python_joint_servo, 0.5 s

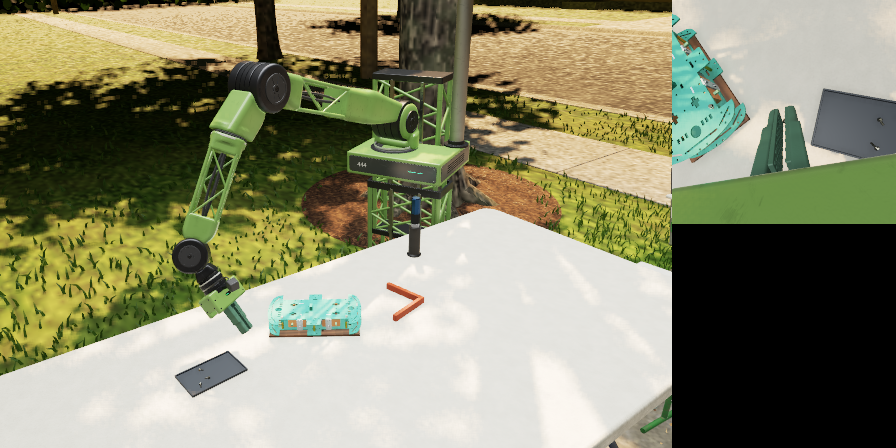R joints 8 68 81 48 53 40, 969 24 821, -6 60 -79, 100 9 -1, 6. Torso joints 786. Base. Camera 1859 820 1641, -78 -47 -41, -50 86 -2
arm.servo_j([0.132, 1.184, 1.416, 0.844, 0.925, 0.701])
arm.gripper.move(0.006)
torso.move(0.786)
base.move(0.000, 0.000, 0.000)

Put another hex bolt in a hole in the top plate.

arm.servo_j([0.242, 1.224, 1.596, 1.087, 1.334, 0.318])
arm.gripper.move(0.001)
